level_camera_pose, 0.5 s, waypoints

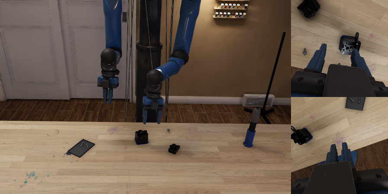R -171 680 1196, -3 98 -20, -98 0 19, 14. L 50 756 1135, -4 98 -19, -98 -7 -18, 60. Base. Camera 877, 1 48 88, 100 -3 0
R457670549497598480402500519014 L513689534496598481402493482060 B500500500

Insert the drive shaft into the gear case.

L537697556500600499400500498090
